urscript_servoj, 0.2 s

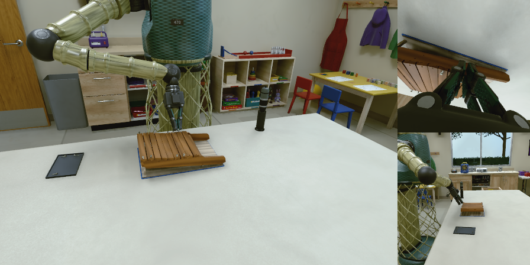R joints 66 35 70 129 23 80 93, 519 -9 75, 48 10 -87, -24 97 -2, 6. Torso joints 801. Base. Camera 1463 4 517, -89 8 -45, 8 100 2
servoj([1.1525, 0.6160, 1.2204, 2.2522, 0.3927, 1.3902, 1.6294])
rq_move(241)
set_torso([0.801])
set_base([0.000, 0.000, 0.0000])

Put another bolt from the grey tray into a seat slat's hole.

servoj([1.1504, 0.6147, 1.2188, 2.2485, 0.3895, 1.3877, 1.6300])
rq_move(254)
set_base([0.000, 0.000, -0.0003])
